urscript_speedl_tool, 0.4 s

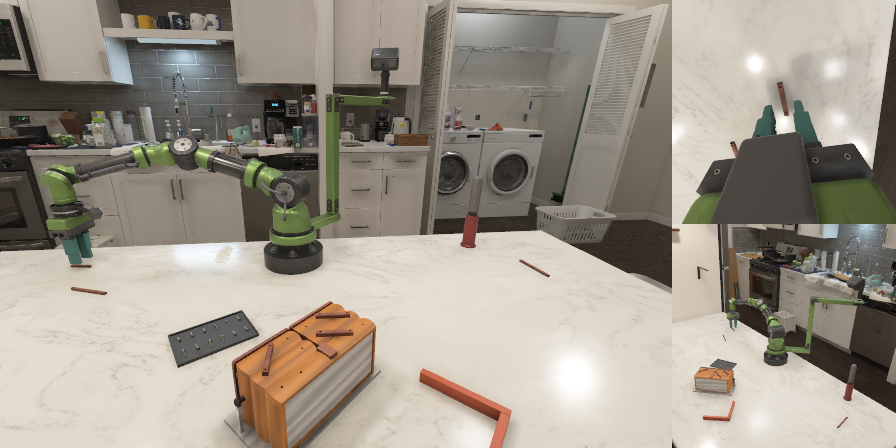R -706 384 821, 0 100 0, 5 0 100, 29. Camera 417, 0 33 94, 100 0 0

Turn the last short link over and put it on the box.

speedl(in_tool([-0.002, -0.026, 0.020, 0.00, 0.00, 0.00]), a=5)
rq_move(199)
